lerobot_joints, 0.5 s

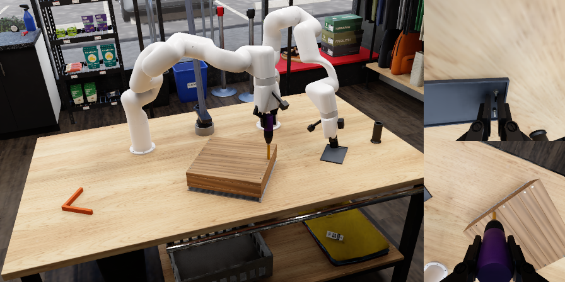R joints 37 33 18 68 -13 76 35, 496 147 269, 9 4 -100, 34 -94 -1, 36. L joints -51 4 19 154 -41 17 -122, 381 521 32, 4 23 -97, -77 63 11, 9. Camera 1753 -376 946, -85 20 -49, 26 96 -6
{"right_j1.pos": 36.8, "right_j2.pos": 32.9, "right_j3.pos": 17.8, "right_j4.pos": 67.5, "right_j5.pos": -12.7, "right_j6.pos": 76.4, "right_j7.pos": 34.5, "right_grip.pos": 41, "left_j1.pos": -50.8, "left_j2.pos": 4.0, "left_j3.pos": 19.2, "left_j4.pos": 153.6, "left_j5.pos": -41.2, "left_j6.pos": 17.4, "left_j7.pos": -122.4, "left_grip.pos": 10}

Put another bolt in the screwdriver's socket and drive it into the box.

{"right_j1.pos": 36.8, "right_j2.pos": 33.2, "right_j3.pos": 17.8, "right_j4.pos": 68.3, "right_j5.pos": -12.7, "right_j6.pos": 76.0, "right_j7.pos": 34.6, "right_grip.pos": 0, "left_j1.pos": -54.1, "left_j2.pos": 3.4, "left_j3.pos": 20.3, "left_j4.pos": 156.7, "left_j5.pos": -28.8, "left_j6.pos": 10.0, "left_j7.pos": -134.9, "left_grip.pos": 10}
